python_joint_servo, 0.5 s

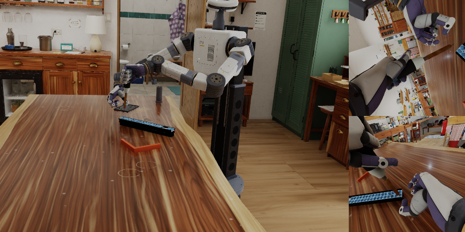R joints 52 31 -60 74 73 -33 42, 689 -60 85, -1 74 -67, 100 1 -1, 21, tips 17 21 106, 17 72 107, 7 43 74, -10 41 66, -21 39 60. L joints 58 14 -61 88 1 -59 -15, 725 13 225, 81 42 -42, -47 88 -4, 0, tips 65 -96 78, 21 -35 84, 5 -31 73, -11 -28 65, -26 -30 61. Torso joints 664. Base. Camera 1687 1488 574, -64 -72 -28, -76 65 5
right.servo_j([0.903, 0.533, -1.039, 1.288, 1.267, -0.575, 0.740])
right.gripper.move(0.021)
right.move_thumb(0.017, 0.021, 0.106)
right.move_index(0.017, 0.072, 0.107)
right.move_middle(0.007, 0.043, 0.074)
right.move_ring(-0.010, 0.041, 0.066)
right.move_little(-0.021, 0.039, 0.060)
left.servo_j([1.018, 0.250, -1.069, 1.542, 0.013, -1.036, -0.265])
left.gripper.move(0.000)
left.move_thumb(0.065, -0.096, 0.078)
left.move_index(0.021, -0.035, 0.084)
left.move_middle(0.005, -0.031, 0.073)
left.move_ring(-0.011, -0.028, 0.065)
left.move_little(-0.026, -0.030, 0.061)
torso.move(0.664)
base.move(0.000, 0.000, 0.000)

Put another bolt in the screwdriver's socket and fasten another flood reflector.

right.servo_j([0.890, 0.454, -1.061, 1.221, 1.059, -0.537, 0.896])
right.gripper.move(0.022)
right.move_index(0.016, 0.072, 0.107)
right.move_ring(-0.010, 0.041, 0.065)
right.move_little(-0.021, 0.040, 0.059)
left.servo_j([1.054, 0.237, -1.123, 1.428, 0.064, -0.974, -0.376])
left.move_thumb(0.065, -0.095, 0.080)
left.move_index(0.022, -0.035, 0.079)
left.move_middle(0.005, -0.033, 0.067)
left.move_ring(-0.012, -0.031, 0.061)
left.move_little(-0.026, -0.031, 0.060)
